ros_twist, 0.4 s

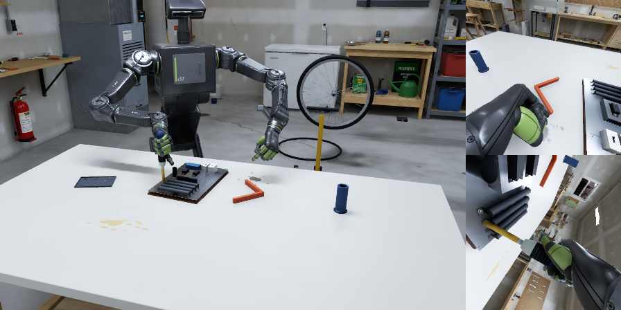R 605 -315 918, 60 -75 -27, 77 63 -4, 0, tips 65 96 78, 21 30 71, 5 29 61, -11 28 56, -27 37 70. L 637 96 858, -17 -61 -77, -98 15 10, 0, tips 21 -44 80, 17 -47 124, 6 -44 74, -10 -40 66, -22 -38 60. Base. Camera 2032 -613 1476, -85 37 -36, 40 92 0

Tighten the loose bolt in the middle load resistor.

right_twist: {linear: {x: 0.000, y: 0.000, z: 0.000}, angular: {x: 0.00, y: 0.00, z: 0.00}}
right_gripper: {position: 0.000}
right_thumb: {thumb_x: 0.000, thumb_y: 0.000, thumb_z: 0.000}
right_index: {index_x: 0.000, index_y: 0.000, index_z: 0.000}
right_middle: {middle_x: 0.000, middle_y: 0.000, middle_z: 0.000}
right_ring: {ring_x: 0.000, ring_y: 0.000, ring_z: 0.000}
right_little: {little_x: 0.000, little_y: 0.000, little_z: 0.000}
left_twist: {linear: {x: 0.000, y: 0.000, z: 0.000}, angular: {x: 0.00, y: 0.00, z: 0.00}}
left_gripper: {position: 0.000}
left_thumb: {thumb_x: 0.000, thumb_y: 0.000, thumb_z: 0.000}
left_index: {index_x: 0.000, index_y: 0.000, index_z: 0.000}
left_middle: {middle_x: 0.000, middle_y: 0.000, middle_z: 0.000}
left_ring: {ring_x: 0.000, ring_y: 0.000, ring_z: 0.000}
left_little: {little_x: 0.000, little_y: 0.000, little_z: 0.000}
cmd_vel: {linear: {x: 0.000, y: 0.000}, angular: {z: 0.000}}
